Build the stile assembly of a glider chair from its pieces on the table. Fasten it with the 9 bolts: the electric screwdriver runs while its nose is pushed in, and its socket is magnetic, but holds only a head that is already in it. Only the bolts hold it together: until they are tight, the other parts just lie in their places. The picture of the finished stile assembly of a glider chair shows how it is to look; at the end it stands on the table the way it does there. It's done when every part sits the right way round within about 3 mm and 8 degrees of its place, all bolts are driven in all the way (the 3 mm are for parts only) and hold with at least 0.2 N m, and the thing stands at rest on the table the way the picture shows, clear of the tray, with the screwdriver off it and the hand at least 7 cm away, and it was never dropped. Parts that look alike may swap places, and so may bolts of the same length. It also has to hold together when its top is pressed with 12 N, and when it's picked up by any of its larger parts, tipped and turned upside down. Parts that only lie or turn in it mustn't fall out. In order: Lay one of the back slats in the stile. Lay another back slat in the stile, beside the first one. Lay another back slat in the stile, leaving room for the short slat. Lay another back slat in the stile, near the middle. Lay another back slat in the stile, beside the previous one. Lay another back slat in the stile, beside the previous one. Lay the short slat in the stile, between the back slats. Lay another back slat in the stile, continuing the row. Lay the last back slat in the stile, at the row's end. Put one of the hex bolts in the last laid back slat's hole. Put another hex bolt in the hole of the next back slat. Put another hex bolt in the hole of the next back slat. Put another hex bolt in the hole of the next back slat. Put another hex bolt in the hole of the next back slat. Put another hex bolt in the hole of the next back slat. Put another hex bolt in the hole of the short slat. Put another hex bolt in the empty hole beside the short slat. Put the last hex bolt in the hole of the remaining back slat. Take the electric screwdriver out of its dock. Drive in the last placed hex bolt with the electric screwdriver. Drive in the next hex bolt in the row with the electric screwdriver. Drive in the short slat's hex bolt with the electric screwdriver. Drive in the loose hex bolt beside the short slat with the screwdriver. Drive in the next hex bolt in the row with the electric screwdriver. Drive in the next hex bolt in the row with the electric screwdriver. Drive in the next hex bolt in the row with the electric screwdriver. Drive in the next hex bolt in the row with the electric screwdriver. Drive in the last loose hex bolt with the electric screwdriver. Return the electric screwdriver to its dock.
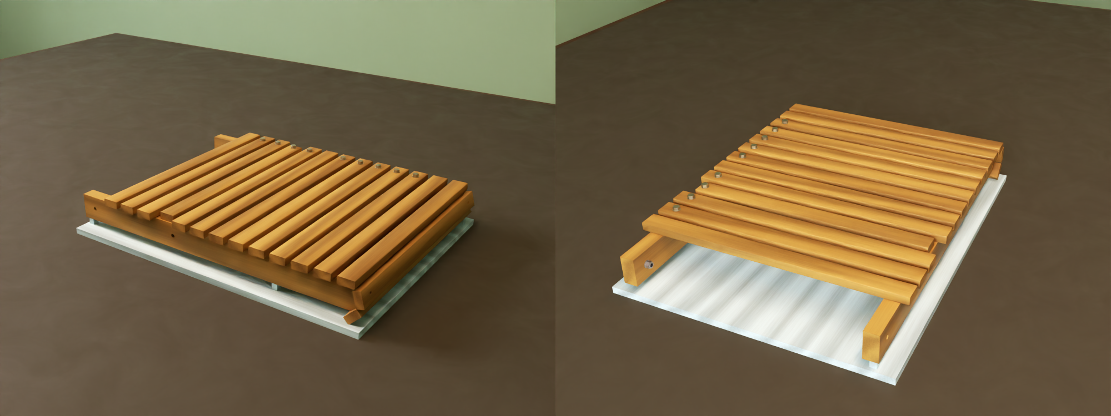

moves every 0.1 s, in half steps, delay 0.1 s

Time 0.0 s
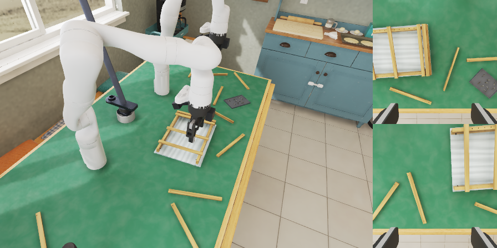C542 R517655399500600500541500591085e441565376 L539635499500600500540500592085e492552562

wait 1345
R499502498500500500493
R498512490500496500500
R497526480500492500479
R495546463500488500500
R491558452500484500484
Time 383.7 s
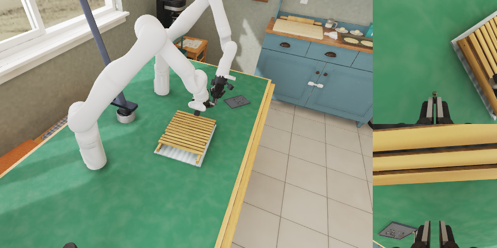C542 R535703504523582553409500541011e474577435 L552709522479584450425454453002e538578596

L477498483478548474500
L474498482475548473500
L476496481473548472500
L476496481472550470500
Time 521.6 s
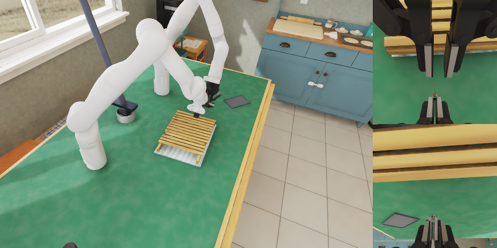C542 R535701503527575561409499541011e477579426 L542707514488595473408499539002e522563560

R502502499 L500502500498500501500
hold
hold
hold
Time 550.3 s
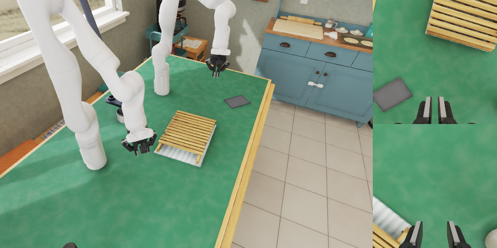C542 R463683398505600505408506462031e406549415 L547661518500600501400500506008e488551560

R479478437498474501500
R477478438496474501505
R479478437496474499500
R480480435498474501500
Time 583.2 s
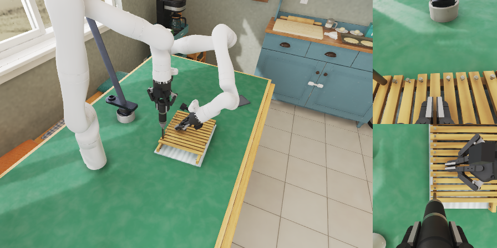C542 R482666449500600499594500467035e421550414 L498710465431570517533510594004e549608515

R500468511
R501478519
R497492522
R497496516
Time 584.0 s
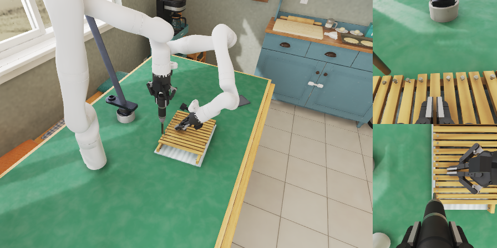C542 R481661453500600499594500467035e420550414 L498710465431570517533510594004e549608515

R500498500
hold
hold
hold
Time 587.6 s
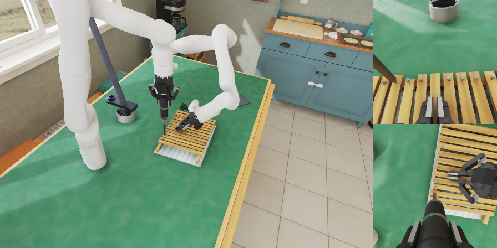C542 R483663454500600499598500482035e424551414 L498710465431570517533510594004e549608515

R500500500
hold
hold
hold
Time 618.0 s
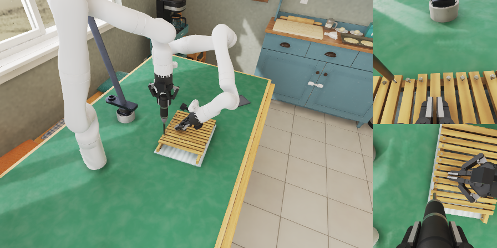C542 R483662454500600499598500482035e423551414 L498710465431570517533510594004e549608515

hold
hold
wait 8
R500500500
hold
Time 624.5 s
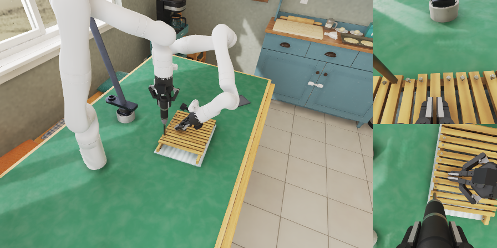C542 R483664454500600499598500482035e424551414 L498710465431570517533510594004e549608515

hold
hold
hold
hold
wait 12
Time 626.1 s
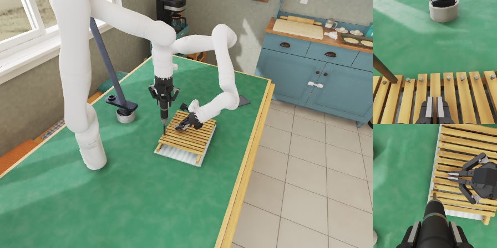C542 R483664454500600499598500482035e424551414 L498710465431570517533510594004e549608515

hold
hold
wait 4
R500504500
R500508500
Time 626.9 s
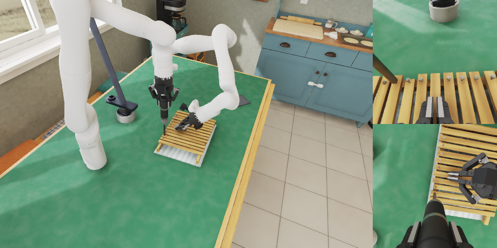C542 R483664454500600499598500482035e424551414 L498710465431570517533510594004e549608515

hold
R500508500
hold
R499508498
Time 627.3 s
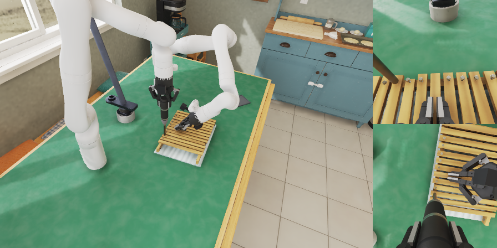C542 R483665454500600499598500483035e425551414 L498710465431570517533510594004e549608515

R499508498
hold
R499508498
hold
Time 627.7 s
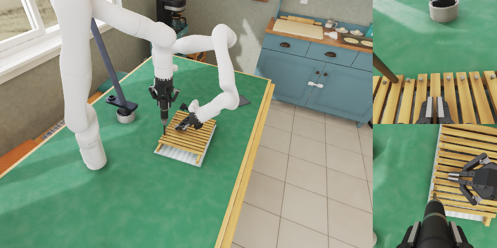C542 R483666454500600499598500483035e425551414 L498710465431570517533510594004e549608515

R499510498
hold
hold
hold
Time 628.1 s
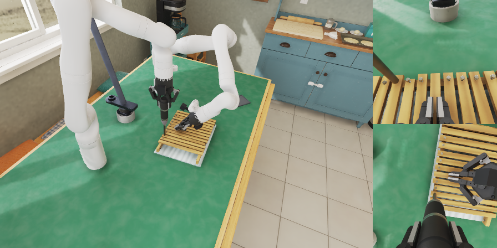C542 R483666454500600499598500483035e425551414 L498710465431570517533510594004e549608515

hold
R500508500
R500510500
hold
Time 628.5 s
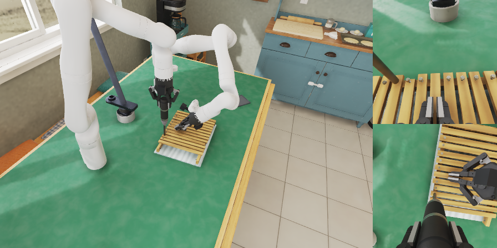C542 R483666454500600499598500482035e425551414 L498710465431570517533510594004e549608515

R499508498
hold
R499510498
hold
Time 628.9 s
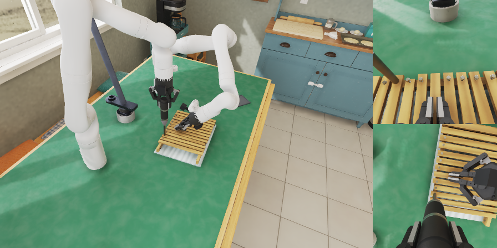C542 R483666454500600499598500483035e425551414 L498710465431570517533510594004e549608515

hold
hold
hold
hold
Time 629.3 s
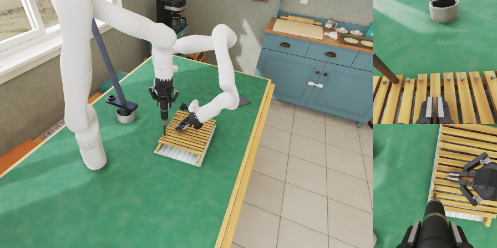C542 R483666454500600499598500483035e425551414 L498710465431570517533510594004e549608515

R499510498
hold
hold
hold
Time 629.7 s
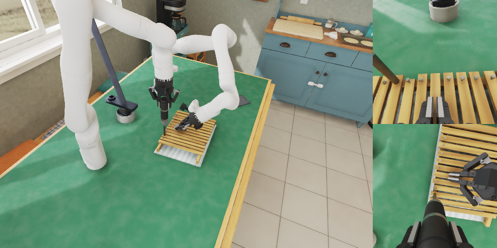C542 R483666454500600499598500483035e425551414 L498710465431570517533510594004e549608515

hold
hold
hold
hold
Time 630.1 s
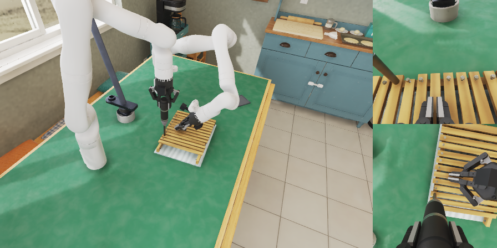C542 R483667454500600499598500483035e425551414 L498710465431570517533510594004e549608515

R499510498
hold
R499508498
hold
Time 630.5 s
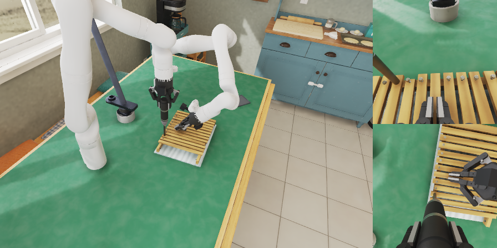C542 R483667454500600499598500483035e425551414 L498710465431570517533510594004e549608515

hold
R500508500500500500500
hold
hold
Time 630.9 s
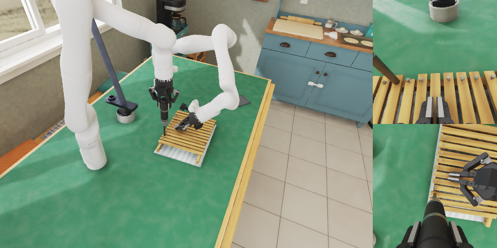C542 R483667454500600499598500483035e425551414 L498710465431570517533510594004e549608515

R499510498
hold
hold
hold
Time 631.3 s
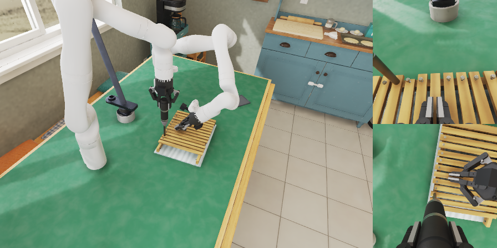C542 R483667454500600500599500483035e426551414 L498710465431570517533510594004e549608515

hold
hold
hold
hold
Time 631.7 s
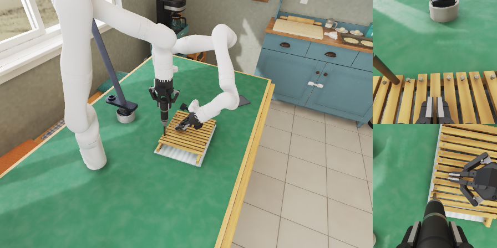C542 R483667454500600500598500483035e426551414 L498710465431570517533510594004e549608515

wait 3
R498506501
R498494501
R500482500
R503472501
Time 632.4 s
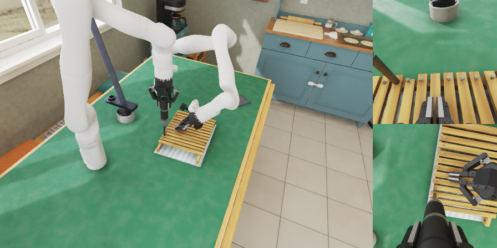C542 R483666454500600499598500483035e425551414 L498710465431570517533510594004e549608515

R507466506
R512476515
R513490519
R511496513
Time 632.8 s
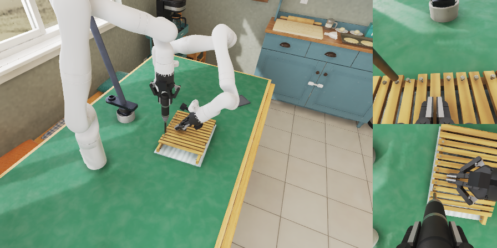C542 R485661456500600499598500482035e424551414 L498710465431570517533510594004e549608515

hold
hold
R500498500
hold
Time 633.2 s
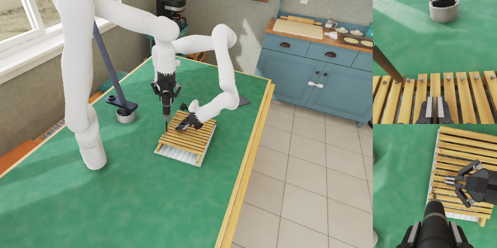C542 R486661457500600499598500483035e426551414 L498710465431570517533510594004e549608515

hold
hold
hold
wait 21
R501498502500494500500
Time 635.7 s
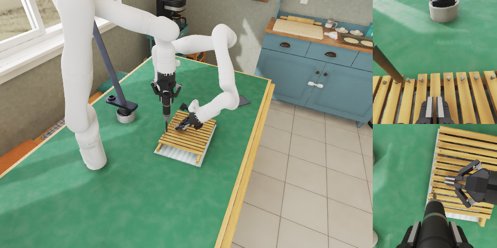C542 R486661457500600499598500483035e426551414 L498710465431570517533510594004e549608515

R499502503500480500500
R498504505500470500500
R496504506500466500500
R496504508500470500500
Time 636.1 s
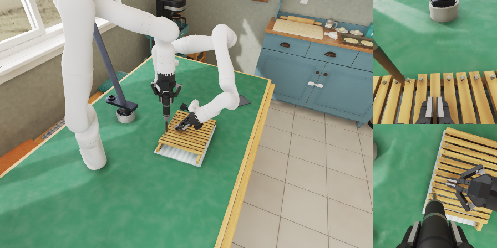C542 R485662457500600499600500495035e427552414 L498710465431570517533510594004e549608515

R496504506
R499504503
R499502503
R500504500
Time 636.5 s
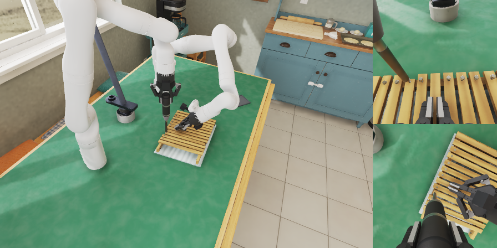C542 R485663459500600499600500508035e428552414 L498710465431570517533510594004e549608515

R500504500
hold
R501500502
R501500502
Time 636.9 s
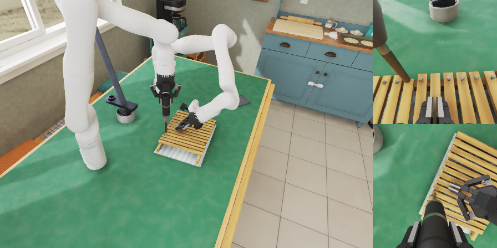C542 R485664459500600499600500508035e429552414 L498710465431570517533510594004e549608515

hold
hold
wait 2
Re494498507
hold
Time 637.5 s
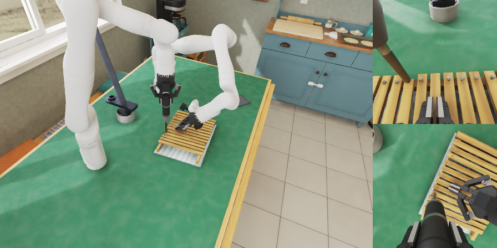C542 R485664459500600499600500508035e429552414 L498710465431570517533510594004e549608515

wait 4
R500498500
hold
hold
R499498503
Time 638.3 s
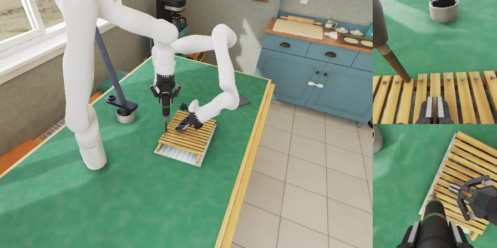C542 R485664459500600499600500508035e428552415 L498710465431570517533510594004e549608515

R499500503
hold
hold
hold
